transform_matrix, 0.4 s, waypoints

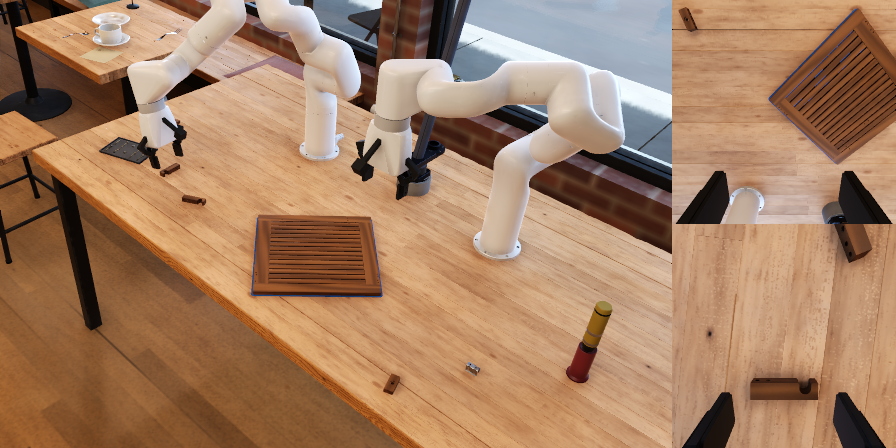R 476 -554 47, -3 26 -97, 99 12 0, 82. L 419 196 300, 0 0 -100, 0 -100 0, 89. Camera 1456 942 1137, -61 -52 -60, -68 73 6
right matrix: -0.115 0.993 -0.031 0.476 0.958 0.119 0.260 -0.554 0.261 0.000 -0.965 0.047; gripper: 0.082
left matrix: 1.000 0.001 0.000 0.419 0.001 -1.000 -0.002 0.196 0.000 0.002 -1.000 0.300; gripper: 0.089

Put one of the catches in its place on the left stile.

right matrix: -0.115 0.993 -0.033 0.475 0.958 0.119 0.260 -0.550 0.262 -0.002 -0.965 0.027
